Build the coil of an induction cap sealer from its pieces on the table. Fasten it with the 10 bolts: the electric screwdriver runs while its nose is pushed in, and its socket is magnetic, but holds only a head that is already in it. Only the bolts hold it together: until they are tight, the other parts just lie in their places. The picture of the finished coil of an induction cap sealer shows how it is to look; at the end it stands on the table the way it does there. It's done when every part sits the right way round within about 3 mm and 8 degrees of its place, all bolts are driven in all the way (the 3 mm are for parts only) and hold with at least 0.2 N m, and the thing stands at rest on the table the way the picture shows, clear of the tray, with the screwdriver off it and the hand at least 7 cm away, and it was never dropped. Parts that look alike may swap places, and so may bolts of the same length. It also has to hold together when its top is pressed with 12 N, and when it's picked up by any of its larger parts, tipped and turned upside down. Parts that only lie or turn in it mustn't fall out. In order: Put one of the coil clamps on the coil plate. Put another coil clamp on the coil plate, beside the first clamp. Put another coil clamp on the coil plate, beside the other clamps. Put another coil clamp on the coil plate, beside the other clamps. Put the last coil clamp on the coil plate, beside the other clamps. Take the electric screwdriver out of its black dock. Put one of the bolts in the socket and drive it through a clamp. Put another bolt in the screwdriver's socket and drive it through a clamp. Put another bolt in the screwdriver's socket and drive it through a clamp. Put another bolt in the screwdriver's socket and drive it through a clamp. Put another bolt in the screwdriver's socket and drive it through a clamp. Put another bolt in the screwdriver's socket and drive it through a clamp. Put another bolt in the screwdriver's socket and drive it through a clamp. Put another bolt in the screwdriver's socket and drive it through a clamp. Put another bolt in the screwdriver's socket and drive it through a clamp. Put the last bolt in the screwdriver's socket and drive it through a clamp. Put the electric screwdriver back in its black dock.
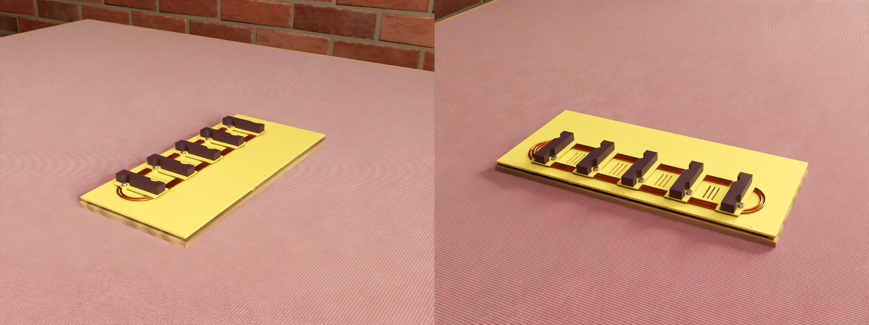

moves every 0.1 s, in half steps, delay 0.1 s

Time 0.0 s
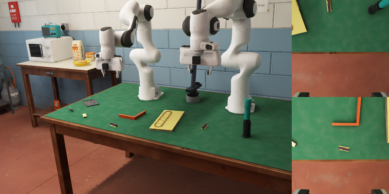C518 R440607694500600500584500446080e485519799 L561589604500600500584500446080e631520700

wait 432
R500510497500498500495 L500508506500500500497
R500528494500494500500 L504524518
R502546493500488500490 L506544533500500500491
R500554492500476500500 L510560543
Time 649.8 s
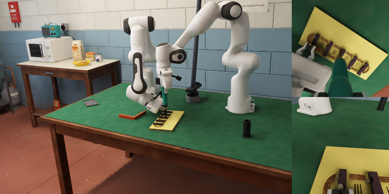C518 R523674716587544477475499403002e486537760 L521635690500600500521500402034e619521710

hold
hold
hold
hold
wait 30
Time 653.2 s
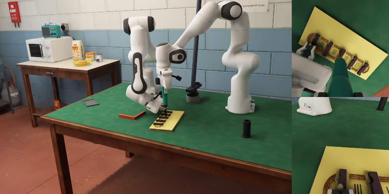C518 R523674716587544477475499403002e486537760 L521635690500600500521500402034e619521710

hold
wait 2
L501496499
L501480499
L497462503500502500500
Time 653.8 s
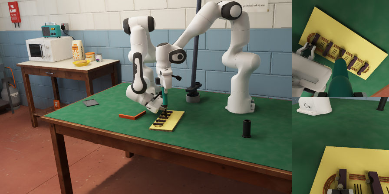C518 R523674716587544477475499403002e486537760 L521635690500600500521500402034e619521710

L490446510500506500500
L484446512500512500500
L483458514499522499500
R500490500 L479464512499528499500
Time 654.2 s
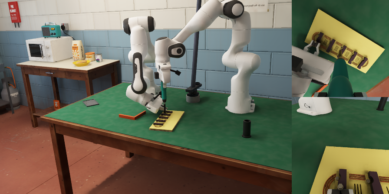C518 R523674716587544477475499403002e486537760 L519626692499600500516501401034e623520713

R500468497 L477466514500528500500
R488454481499500496500 L479466512500528500500
R471458461497502491500 L477466511500528500500
R453474443496504482500 L479470509500526500500
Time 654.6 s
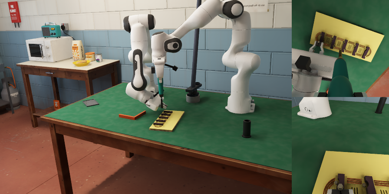C518 R522668714587544477474499403002e486534765 L514618695500600500494500400034e623520713

R443488432492504474500 L480474508500524500500
R443500438492504474500 L483482508500518500500
R456502454495504483500 L486492508500512500500
R475500474 L493506507501508501500
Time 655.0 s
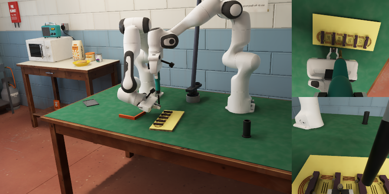C518 R513665703591531474472499404002e478539759 L510613696500600500478500402034e621520713

R489500488 L496518504
L499518501
R500500500
hold
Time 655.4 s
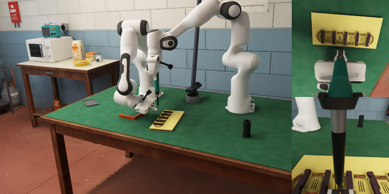C518 R508665698592526472471500404002e476541758 L509616697500600500473500404034e619521712

L500498500
hold
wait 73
R503496500500498500500
R504496499500496500500
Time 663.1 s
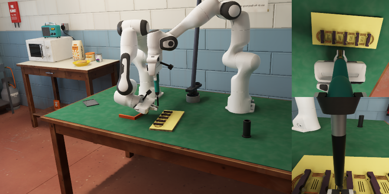C518 R508665698592526472471500404002e476541758 L509616697500600500473500404034e620521712

R504496499
R501498501
R501496501
R500496500
